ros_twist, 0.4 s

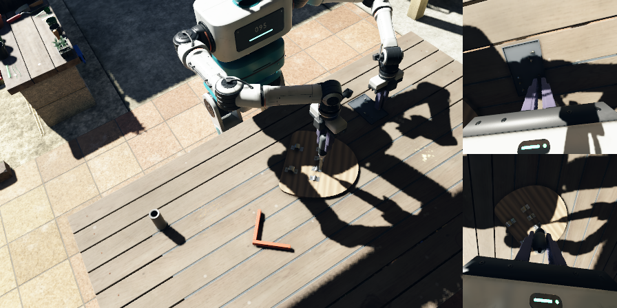R 534 -6 181, 0 0 -100, 100 -1 0, 31. L 433 380 33, 4 -1 -100, 6 100 0, 10. Base. Camera 1113 -584 1287, -54 21 -81, 51 85 -12

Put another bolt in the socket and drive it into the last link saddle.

right_twist: {linear: {x: 0.001, y: -0.002, z: -0.006}, angular: {x: 0.00, y: 0.00, z: 0.00}}
right_gripper: {position: 0.022}
left_twist: {linear: {x: -0.003, y: 0.002, z: -0.035}, angular: {x: 0.00, y: 0.00, z: 0.04}}
left_gripper: {position: 0.010}
cmd_vel: {linear: {x: 0.000, y: 0.000}, angular: {z: 0.000}}
